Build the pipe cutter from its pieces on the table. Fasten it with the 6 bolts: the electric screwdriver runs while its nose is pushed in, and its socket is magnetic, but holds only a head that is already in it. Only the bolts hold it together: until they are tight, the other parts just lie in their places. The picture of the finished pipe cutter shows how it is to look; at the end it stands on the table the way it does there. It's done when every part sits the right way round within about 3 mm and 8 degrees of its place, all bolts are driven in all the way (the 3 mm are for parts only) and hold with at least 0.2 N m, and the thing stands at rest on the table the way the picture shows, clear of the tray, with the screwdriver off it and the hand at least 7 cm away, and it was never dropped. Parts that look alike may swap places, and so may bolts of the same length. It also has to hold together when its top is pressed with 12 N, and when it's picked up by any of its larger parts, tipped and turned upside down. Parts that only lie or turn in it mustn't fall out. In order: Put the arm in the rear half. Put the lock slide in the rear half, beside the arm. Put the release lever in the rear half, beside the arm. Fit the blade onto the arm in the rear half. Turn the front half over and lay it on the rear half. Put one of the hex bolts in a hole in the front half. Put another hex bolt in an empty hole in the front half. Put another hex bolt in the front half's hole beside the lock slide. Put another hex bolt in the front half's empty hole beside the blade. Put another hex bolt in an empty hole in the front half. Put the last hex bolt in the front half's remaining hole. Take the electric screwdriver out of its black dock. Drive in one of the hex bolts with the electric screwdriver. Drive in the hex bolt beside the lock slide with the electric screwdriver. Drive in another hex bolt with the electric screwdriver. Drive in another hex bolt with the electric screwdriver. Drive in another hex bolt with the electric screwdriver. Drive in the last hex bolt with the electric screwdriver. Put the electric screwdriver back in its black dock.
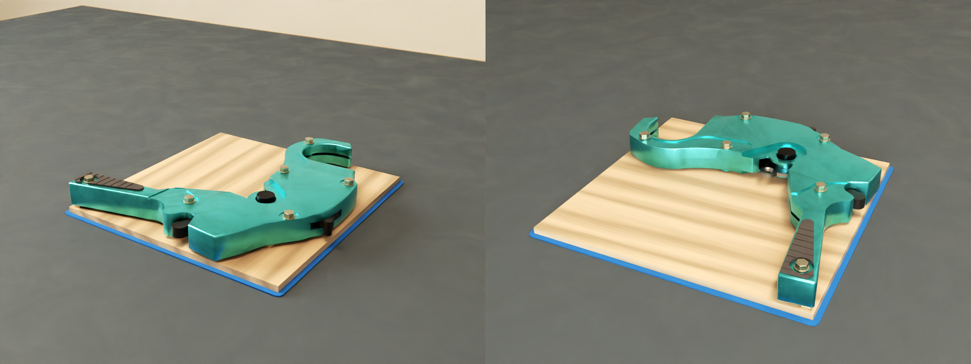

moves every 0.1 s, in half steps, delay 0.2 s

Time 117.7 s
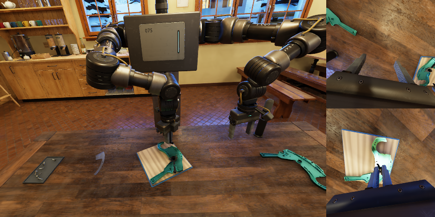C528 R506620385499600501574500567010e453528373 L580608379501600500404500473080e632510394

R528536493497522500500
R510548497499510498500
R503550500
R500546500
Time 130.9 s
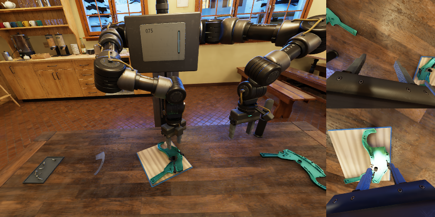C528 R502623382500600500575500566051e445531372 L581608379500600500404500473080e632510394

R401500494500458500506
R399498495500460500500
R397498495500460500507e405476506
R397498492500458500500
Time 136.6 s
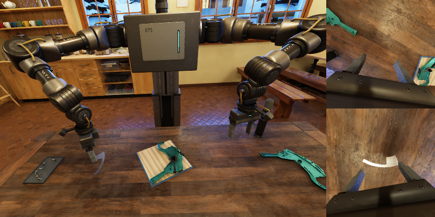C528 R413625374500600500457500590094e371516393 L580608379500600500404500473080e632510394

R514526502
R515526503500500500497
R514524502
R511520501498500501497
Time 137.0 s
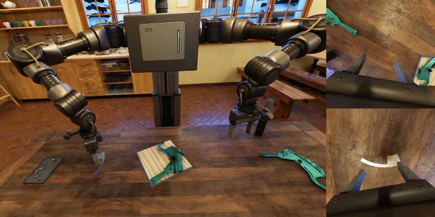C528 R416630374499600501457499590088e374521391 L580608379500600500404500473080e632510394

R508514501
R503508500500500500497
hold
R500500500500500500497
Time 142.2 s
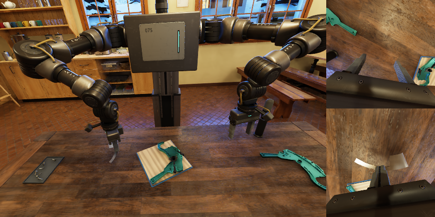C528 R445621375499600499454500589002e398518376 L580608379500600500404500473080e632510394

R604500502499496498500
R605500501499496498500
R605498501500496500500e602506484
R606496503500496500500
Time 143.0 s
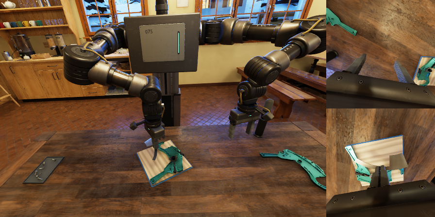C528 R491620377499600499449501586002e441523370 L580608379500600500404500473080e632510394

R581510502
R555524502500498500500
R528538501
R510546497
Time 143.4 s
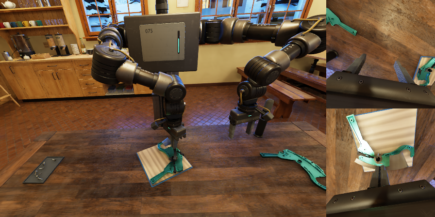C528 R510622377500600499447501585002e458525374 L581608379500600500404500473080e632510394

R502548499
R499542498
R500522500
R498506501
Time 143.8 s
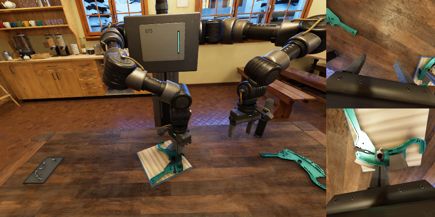C528 R513632377500600499447501585002e461532376 L580608379500600500404500473080e632510394

hold
hold
hold
R500500500
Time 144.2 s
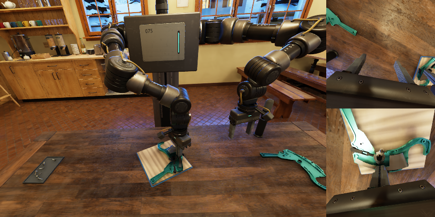C528 R513633377500600499447501585002e461532376 L580608379500600500404500473080e632510394

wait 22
R497502500500500503500
R496506501498500507500
R496508501498498507500
R497508500e503516508
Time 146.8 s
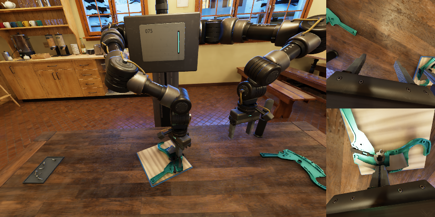C528 R512634377498600498447500585002e462533377 L580608379500600500404500473080e632510394

hold
hold
hold
R500500500
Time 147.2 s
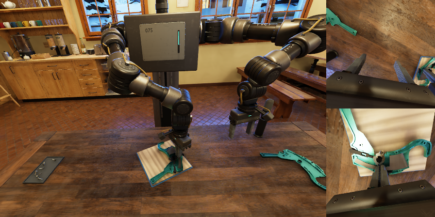C528 R512635377496600498446500584002e463535378 L580608379500600500404500473080e632510394

hold
hold
hold
R498502501500502500500
R501504502498502501500
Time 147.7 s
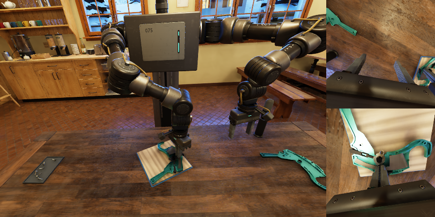C528 R512635377496600498446500584002e463535378 L580608379500600500404500473080e632510394

hold
hold
R501502502
R502502503
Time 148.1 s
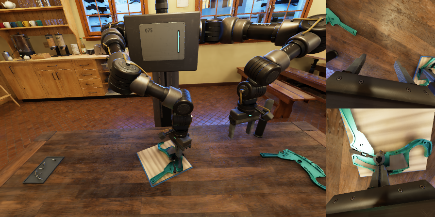C528 R512635377495600497447500585002e463535378 L580608379500600500404500473080e632510394

R504502502502500499500
R504502502
R502502503500500497500
R501502502500500497500
R501502502502500496500
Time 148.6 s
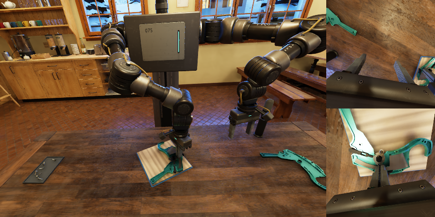C528 R513636377496600497447500585002e463535378 L580608379500600500404500473080e632510394

hold
hold
hold
R500502500
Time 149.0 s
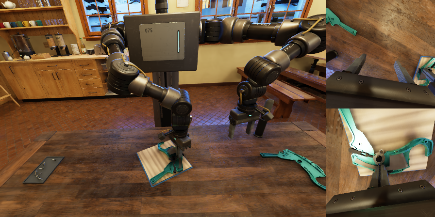C528 R513636377498600498447501585002e462535378 L580608379500600500404500473080e632510394

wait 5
Re474556513
hold
hold
hold
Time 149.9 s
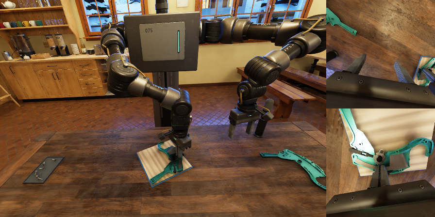C528 R513636377498600498447501585002e459542379 L580608379500600500404500473080e632510394

hold
hold
hold
hold
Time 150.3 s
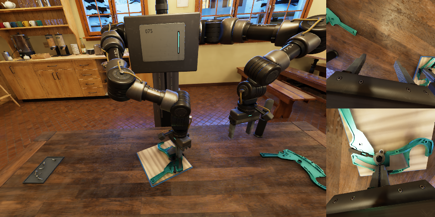C528 R513636377498600498447501585002e459542379 L580608379500600500404500473080e632510394

hold
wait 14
R500502500500500500515
R500502500500500500507
hold
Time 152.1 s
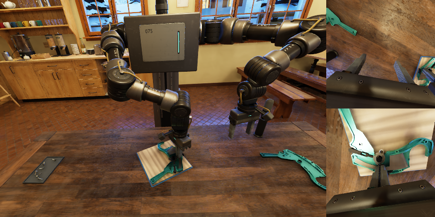C528 R513636377498600498447501585003e459542379 L580608379500600500404500473080e632510394

hold
R500500500
R500492500
R501480502500500500513
R503470500e498476491
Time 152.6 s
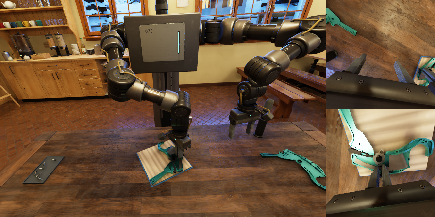C528 R513636377498600498447501585009e459542379 L580608379500600500404500473080e632510394

R501468502500500500520e500464487
R500472500
R498476501
R500484500
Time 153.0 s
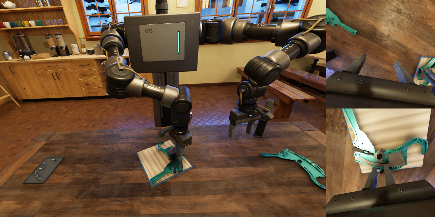C528 R513630377498600498447501585029e459536377 L580608379500600500404500473080e632510394

hold
R500498500
hold
hold
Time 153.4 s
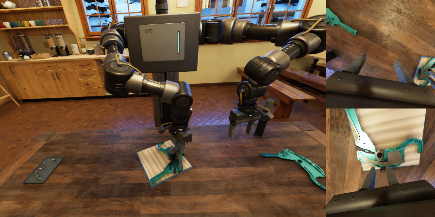C528 R513627377498600498447501585029e459535377 L580608379500600500404500473080e632510394

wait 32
L506500498500500500505
L523502490
L544502481500504500500
L566500471500506500500
L581500461500506500500
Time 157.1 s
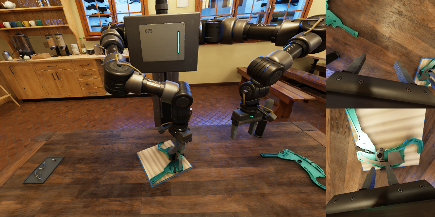C528 R513627377498600498447501585029e459535377 L585608377501600500403500474085e634510397

L585500456500506500500e528488536
L585502456500506500505
L586504458500506500500
L584506462500506500503
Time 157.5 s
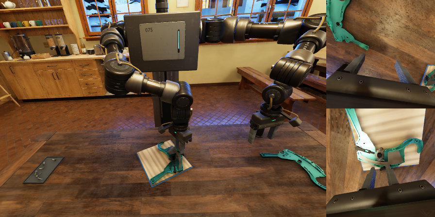C528 R513627377498600498447501585029e459534377 L603608368500600500402500479090e641508404

L586502460499506498500
L586502460499506498503
L586502460500506500500
L584502462500506500503
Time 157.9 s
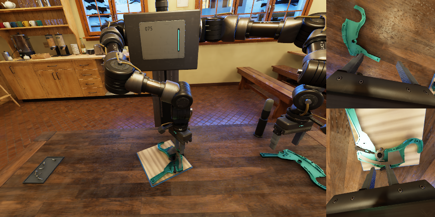C528 R513627377498600498447501585029e459534377 L622609360500600500401500484096e643508407

L581502464499506498500
L574502465499506498500
L555502472499506498500
L535500483
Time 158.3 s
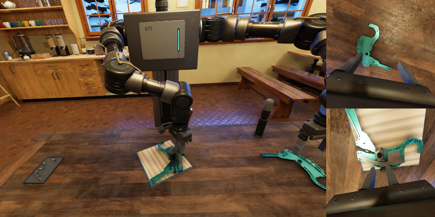C528 R513627377498600498447501585029e459534377 L639610352500600500401500488099e641509405

L517498492
L504498499499500498504
hold
hold
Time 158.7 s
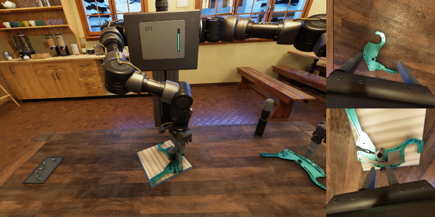C528 R513627377498600498447501585029e459534377 L644610350501600500401501490099e640510403

L499500498500500500497
hold
hold
hold
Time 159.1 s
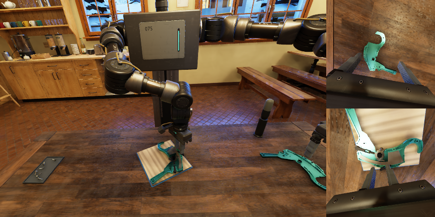C528 R513627377498600498447501585029e459534377 L644610350501600500401501490100e640510403

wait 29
L504508505500500500503
L511526514
L520548525500500500495
L527564535
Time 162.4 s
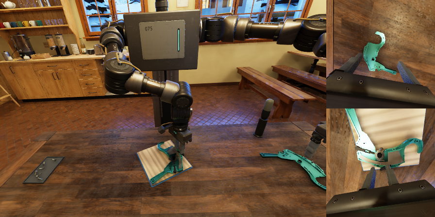C528 R513627377498600498447501585029e459534377 L645611350501600500401501490100e640511404

L531572539500498500489
L529574541
L526562536
L519546528
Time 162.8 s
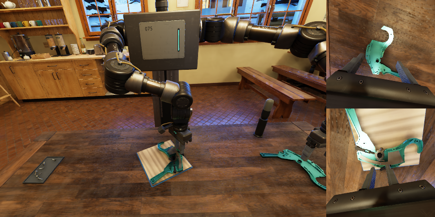C528 R513627377498600498447501585029e459534377 L650625358501600500401501489092e641519407

L514528517
hold
L501500502500500500503
hold
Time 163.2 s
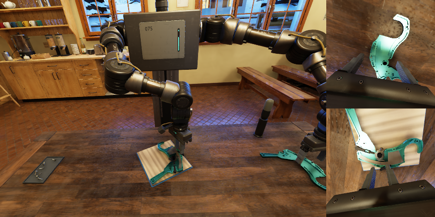C528 R513627377498600498447501585029e459534377 L654634363501600500401501489092e641523408

hold
L498500501500500500496
hold
hold
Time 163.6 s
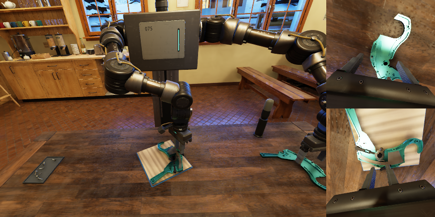C528 R513627377498600498447501585029e459534377 L654634363501600500401501489095e641523408

hold
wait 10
L500500500500500500487
L499508498
L498522497500500500485
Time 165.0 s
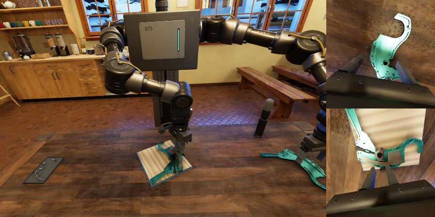C528 R513627377498600498447501585029e459534377 L654634363501600500401501489091e641523408

L498526497
L499522498
L500512500
hold
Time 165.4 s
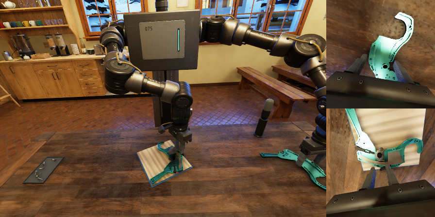C528 R513627377498600498447501585029e459534377 L654639363500600500401500489076e639527406

hold
L500500500500502500460
L500500500500502500460
L500500500500500500460
L500498500500500500460
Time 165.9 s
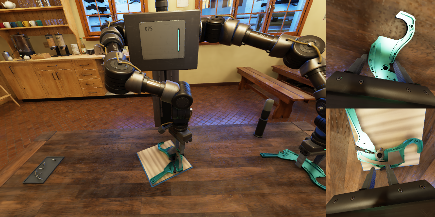C528 R513627377498600498447501585029e459534377 L654640363500600500401500490076e638527406

L500498500499500498490
L500498500499500498490
L498500501500500500490
hold
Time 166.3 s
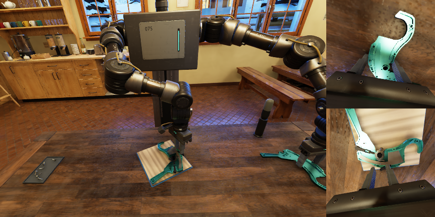C528 R513627377498600498447501585029e459534377 L654639363501600500401501490068e638527406

hold
L500498500
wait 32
L500490500
L499466498
L494442499498498501500
